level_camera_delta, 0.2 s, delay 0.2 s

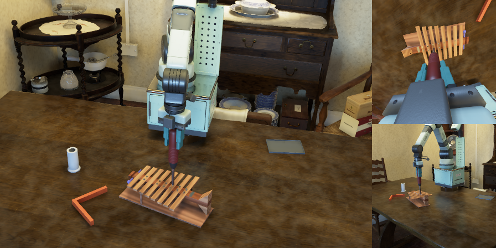R -9 835 1273, 0 100 -1, -90 0 44, 32. Camera 1072, 2 51 86, 100 -4 0

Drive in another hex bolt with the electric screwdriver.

R501507501500500500468
